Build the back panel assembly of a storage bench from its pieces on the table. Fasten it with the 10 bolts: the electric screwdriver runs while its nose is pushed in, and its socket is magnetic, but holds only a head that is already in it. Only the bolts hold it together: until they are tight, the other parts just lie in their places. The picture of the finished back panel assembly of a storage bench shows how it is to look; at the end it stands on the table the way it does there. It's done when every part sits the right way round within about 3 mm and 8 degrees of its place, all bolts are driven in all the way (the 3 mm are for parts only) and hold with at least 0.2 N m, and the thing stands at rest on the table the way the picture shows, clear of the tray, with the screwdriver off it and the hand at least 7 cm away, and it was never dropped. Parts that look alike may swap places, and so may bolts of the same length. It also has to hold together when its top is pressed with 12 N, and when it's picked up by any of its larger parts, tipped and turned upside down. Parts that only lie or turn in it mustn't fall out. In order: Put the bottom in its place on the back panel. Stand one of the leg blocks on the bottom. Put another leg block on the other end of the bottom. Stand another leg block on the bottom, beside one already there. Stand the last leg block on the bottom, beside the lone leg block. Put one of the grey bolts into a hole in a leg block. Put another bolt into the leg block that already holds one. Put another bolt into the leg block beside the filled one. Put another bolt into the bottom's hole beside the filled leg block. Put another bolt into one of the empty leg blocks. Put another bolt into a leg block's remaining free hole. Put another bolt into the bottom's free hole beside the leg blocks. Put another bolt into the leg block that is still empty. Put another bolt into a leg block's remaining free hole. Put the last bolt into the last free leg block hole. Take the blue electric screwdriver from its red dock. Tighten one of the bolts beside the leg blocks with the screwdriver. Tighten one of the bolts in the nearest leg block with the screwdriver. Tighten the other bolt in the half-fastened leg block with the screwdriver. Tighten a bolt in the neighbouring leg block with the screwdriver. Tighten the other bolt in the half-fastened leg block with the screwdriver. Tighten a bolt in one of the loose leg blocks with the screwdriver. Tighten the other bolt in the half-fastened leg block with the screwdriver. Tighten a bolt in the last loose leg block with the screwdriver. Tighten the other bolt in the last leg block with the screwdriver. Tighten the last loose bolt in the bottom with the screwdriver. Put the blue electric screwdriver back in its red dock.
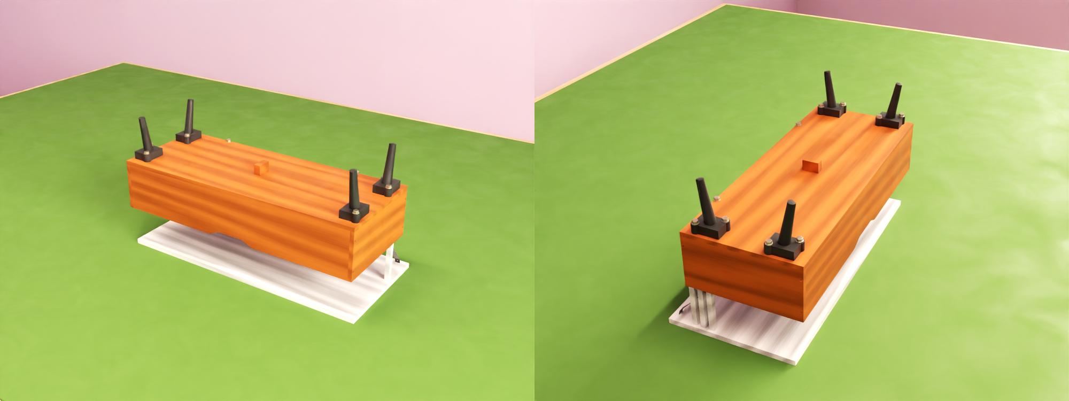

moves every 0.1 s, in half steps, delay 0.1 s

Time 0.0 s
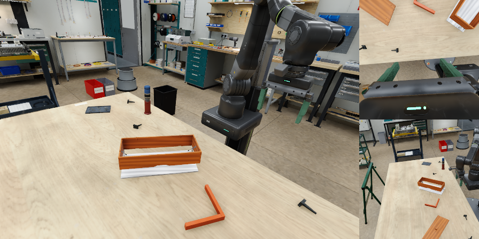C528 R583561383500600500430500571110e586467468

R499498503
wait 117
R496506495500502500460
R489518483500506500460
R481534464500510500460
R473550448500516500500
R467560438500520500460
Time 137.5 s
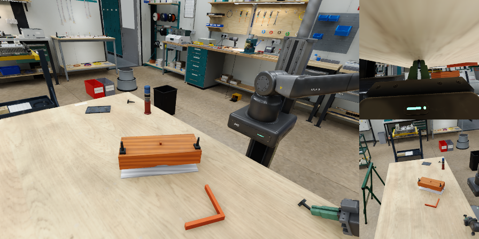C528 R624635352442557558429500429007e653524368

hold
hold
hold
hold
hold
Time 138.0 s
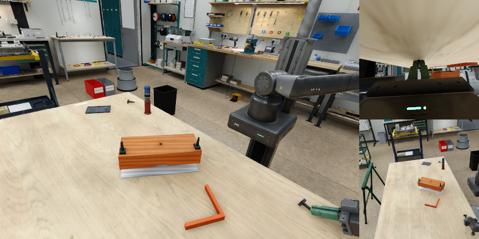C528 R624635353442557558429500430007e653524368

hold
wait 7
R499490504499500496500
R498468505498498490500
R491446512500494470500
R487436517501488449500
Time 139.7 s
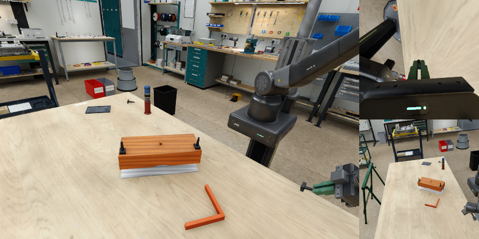C528 R621612358483587547460537416007e632483386

R494424513482472432500
R494422513478472433500
R494422513474470433500
R495422515470470434500
R494420513467472438500
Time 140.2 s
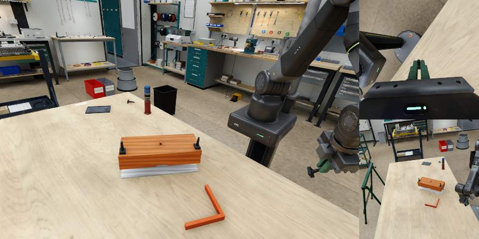C528 R619593360526592531504531405007e617468401

R494436513466472440500
R492462513463474445500
R490490514467482455500
R491508512475488466500
R495512508484492480500
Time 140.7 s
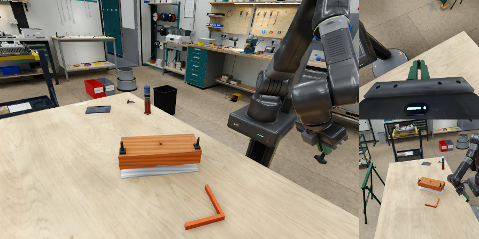C528 R617580363565575513532489406007e603463410

hold
hold
hold
hold
B501498500
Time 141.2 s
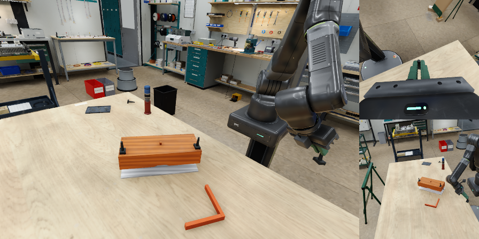C528 R617581364571570511534480408007e600465408

B502493500
B505484500
B508475500
B510467500
B512460499
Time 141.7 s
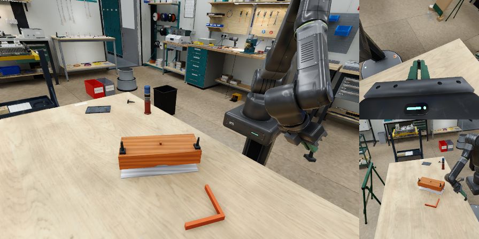C528 R607581369571570511534480408007e590465413

B515453499
B517447500
B518442500
B519438499
B520436499
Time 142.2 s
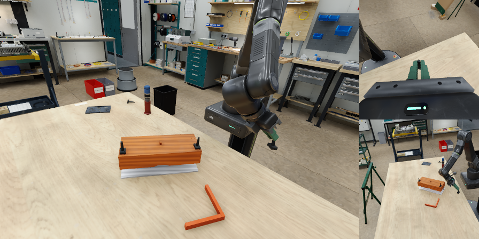C528 R583581382571570511534480408007e569465424

B521434499
B521434499
B520435499
B519438500
B518441500
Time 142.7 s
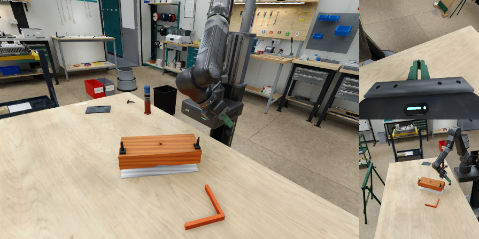C528 R549581400571570511534480408007e536465442

B517446499
B515451499
B513458500
B511465500
B509473500
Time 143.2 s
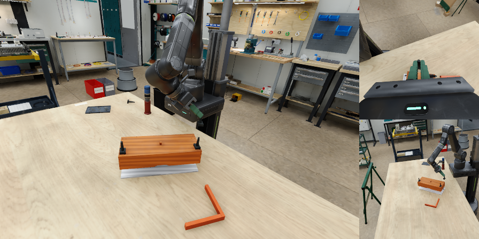C528 R523581414571570510534480408007e506465458

B506481500
B503490500
hold
hold
hold
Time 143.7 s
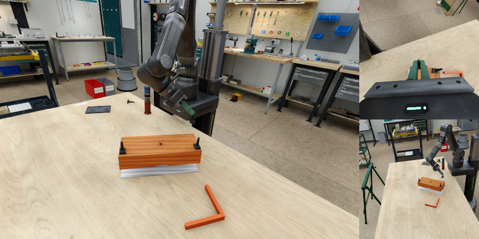C528 R518581417571570510534480408007e501465461

hold
hold
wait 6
R503506501
R508524497
R511540496500498500500
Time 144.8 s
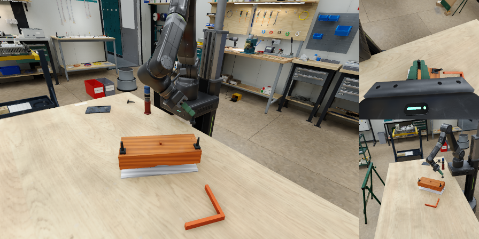C528 R519583417571570510534480408007e501465460

R509548495
R506548498
R503538501
R501526502
R499514503
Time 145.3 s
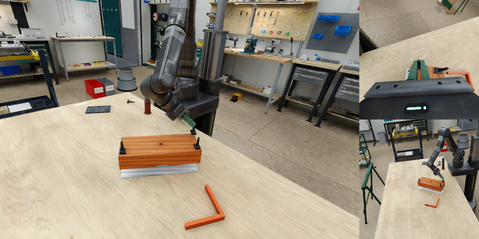C528 R520595415571570511534480408007e500472450

R499506503
R499504504
R501504504
R501502502
hold
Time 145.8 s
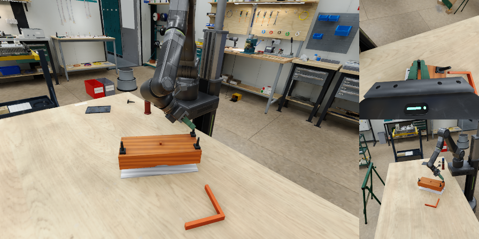C528 R520597415571570511534480408007e500473449

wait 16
R499496503501500502500
R497484503503498514500
R492474503502496529500
R489476506501494551500
R485480505499494566500
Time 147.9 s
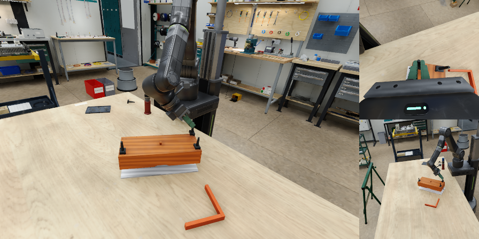C528 R519594415563577513538485409007e504469453

R484478502492496571500
R484478497483500566500
R488480496480500550500
R492484496483500534500
R496488499488500519500
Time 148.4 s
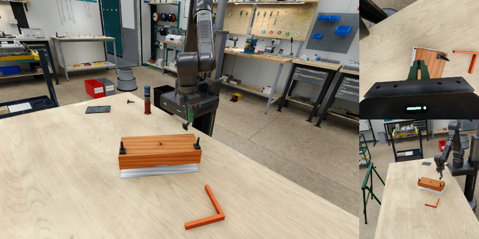C528 R516588415508600504543500410007e521458472

R498494501493500511500
R498496501
hold
hold
hold
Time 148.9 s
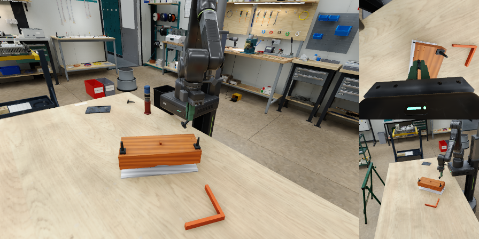C528 R515587415501600500543499410007e522457474

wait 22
R499500503499500498500
R503504503505498485500
R506508504512494468500
R510518505514492450500
R513524506518490438500
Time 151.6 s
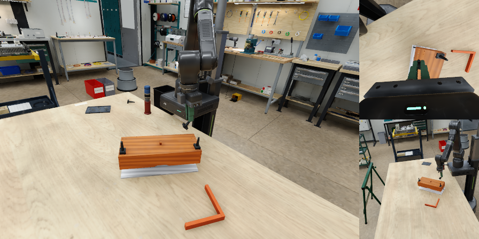C528 R516588415517598505545497411007e520458471

R514524503517490434500
R515522501515490435500
R511516500513492447500
R507512502509494461500
R503508503504498477500
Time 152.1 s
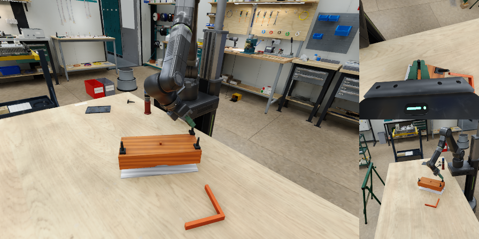C528 R520595415565572522548483414007e503473448

R501508504
R501506504
R501506504
hold
hold
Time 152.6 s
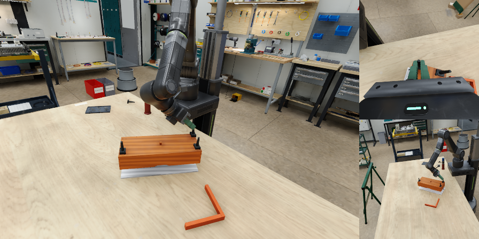C528 R520597415568570522547482414007e501475446

hold
R501498502
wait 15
R499500503500498500500
R497502503501496502500
R497504503501496502500
R499504504
R499504504
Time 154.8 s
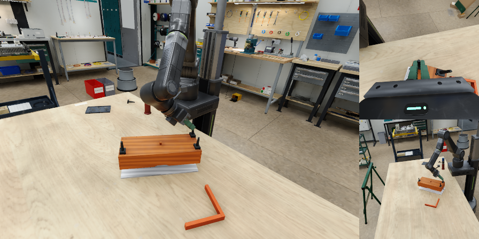C528 R520597415567570524549483415007e502476445

R499502503
R499502503
R501504502
R501504504
hold
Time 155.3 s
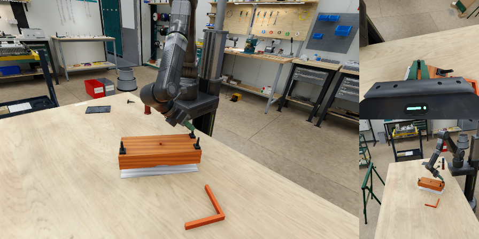C528 R520599415567570524549483415007e502477444

hold
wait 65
R501502504500498500521
hold
hold
hold
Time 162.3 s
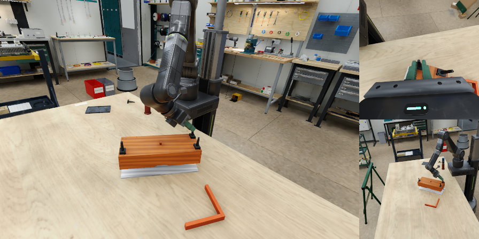C528 R520599415567570525550483415024e502477444

R499498503
hold
R496490501498502501500
R490468502500502500500
R480448509504512501500
R468438529511532500500
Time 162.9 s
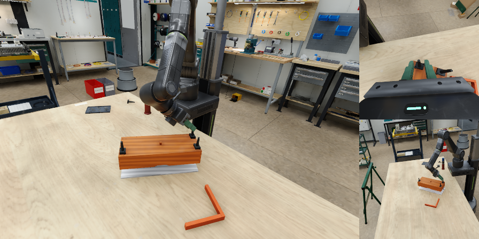C528 R519596415567570524549483415028e501475446

R461434550518552498500
R459434564522564496500
R459442568524570496500
R455454565523570494500
R448466557524570491500
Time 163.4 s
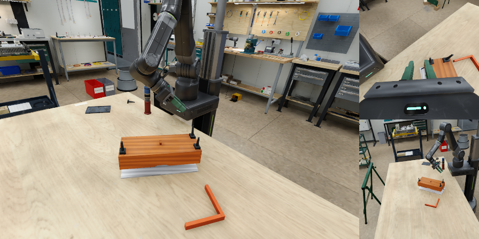C528 R507578430575566497495500400028e494459474

R440480551525570487500
R436492547524570485500
R436500540524570483500
R435504538523570481500
R431506540522570477500
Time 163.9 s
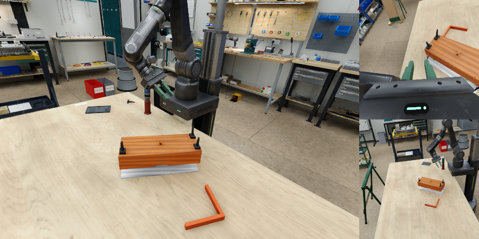C528 R492575441571561464441524423028e488456487

R428506541521570475500
R428508541518568474500
R430508542516568473500
R435508549515568471500
R439506554514568469500
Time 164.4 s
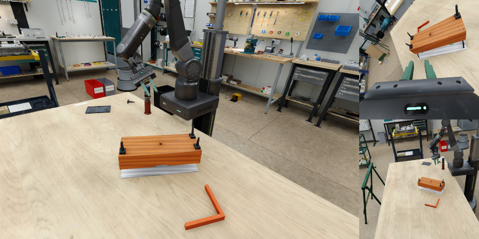C528 R470577454547555431417554486028e476457501

R444506556512568468500
R449504559509568467500
R452504562505568466500
R458504566502568465500
R462506567500566464500
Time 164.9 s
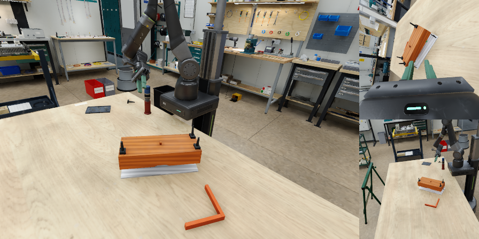C528 R456578469517552416443575534028e472457513

R465506568498566465500
R468506571496568465500
R473506573493568464500
R479508578490566465500
R481508581488566468500
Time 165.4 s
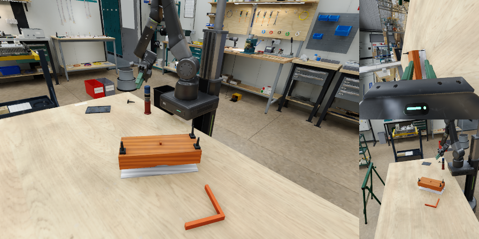C528 R446580491475549416507587549028e473458533

R482506585485568469500
R481506588483568470500
R480508592479568471500
R479510595477568472500
R479518595473566473500
